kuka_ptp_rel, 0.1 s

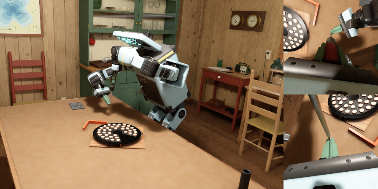R joints 86 32 -67 105 -83 64 -45, 437 7 112, -19 72 -67, 97 26 0, 2. L joints 133 28 -82 111 -74 89 55, 426 52 292, 5 -16 -99, -50 -86 12, 32. Torso joints 387. Base. Camera 1220 1587 719, -54 -79 -29, -84 54 6

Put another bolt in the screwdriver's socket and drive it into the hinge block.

R: GRIP(0.0)
L: PTP_REL {A1 -0.10, A2 0.01, A3 -0.07, A4 0.06, A5 -0.12, A6 -0.08, A7 0.01}
L: GRIP(0.0)
